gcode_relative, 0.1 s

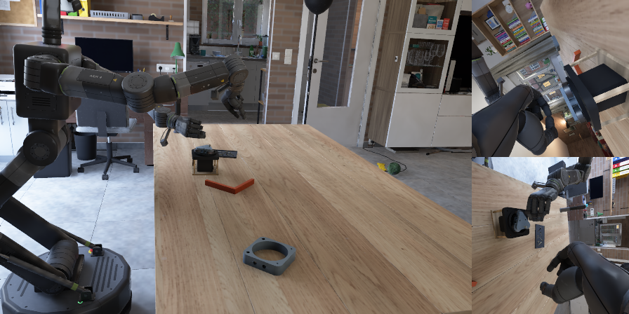R 679 -202 251, 56 18 -81, -43 90 -9, 11, tips 15 29 125, 15 66 125, 6 43 74, -10 40 66, -22 39 60. L 580 -81 141, 97 -17 -20, 16 98 -9, 0, tips 18 -40 103, 19 -55 105, 6 -43 70, -10 -40 62, -21 -40 56. Base. Camera 368 -1547 536, 21 93 -31, 98 -20 5

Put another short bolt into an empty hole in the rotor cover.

T1 G91 G1 X0.0 Y0.0 Z0.0 A0.0 B0.0 C0.0 S11.1
T2 G91 G1 X4.0 Y5.7 Z1.9 A-2.2 B1.8 C2.6 S3.7
